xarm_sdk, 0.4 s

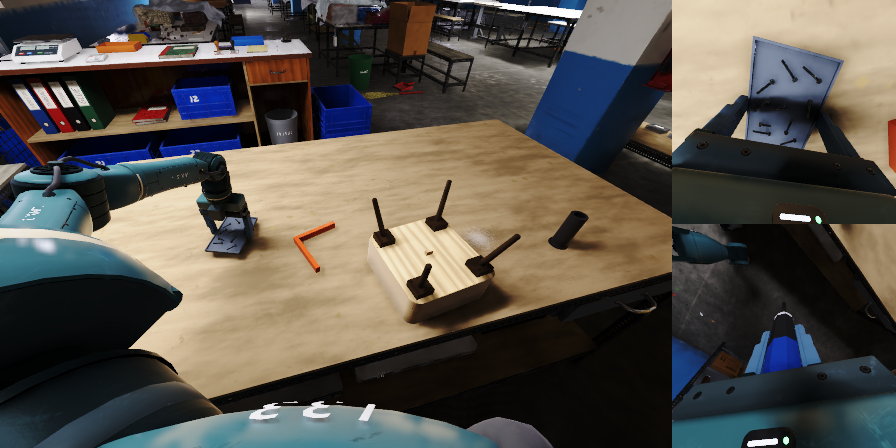R 400 -311 389, 0 0 -100, 99 17 0, 31. L 445 585 31, 0 0 -100, 40 -92 0, 96. Base. Head 30 42. Camera 102 43 574, 64 37 -67, 51 -86 0
right.set_servo_cartesian([399.6, -311.1, 389.0, -180.0, 0.2, 99.8])
right.set_gripper_position(243)
left.set_servo_cartesian([445.0, 585.4, 31.0, 179.8, 0.0, 23.4])
left.set_gripper_position(740)
base.move(0.0, 0.0, 0.0)
head.move(30.4, 42.1)

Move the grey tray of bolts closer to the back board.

right.set_servo_cartesian([398.7, -311.7, 390.0, -180.1, 0.1, 99.8])
right.set_gripper_position(2)
left.set_servo_cartesian([450.7, 529.1, 67.5, 179.8, -0.1, 16.2])
left.set_gripper_position(663)
base.move(0.1, -0.1, 0.0)
